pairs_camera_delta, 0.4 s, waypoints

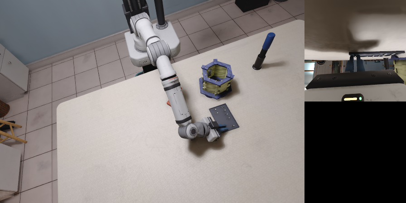R 360 132 932, 90 0 44, -28 -77 57, 8. Base. Camera 937, -17 -50 -85

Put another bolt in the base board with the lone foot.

position x=+1 y=+2 z=+2 rotation rx=+2.4 ry=-0.9 rz=+0.0 grip=+1 | base forward=+0 left=+0 turn_left=+0.0
